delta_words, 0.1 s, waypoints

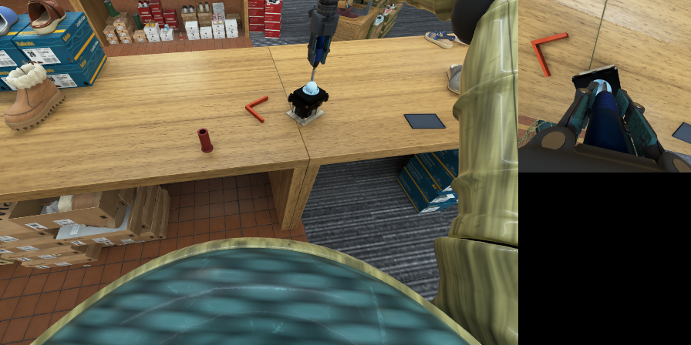R 224 410 855, 0 100 0, 99 0 15, 31. Base. Camera 656, 0 81 59, 100 0 0

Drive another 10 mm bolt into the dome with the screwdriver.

R up 1 tipaway 0 close 31 B500500500
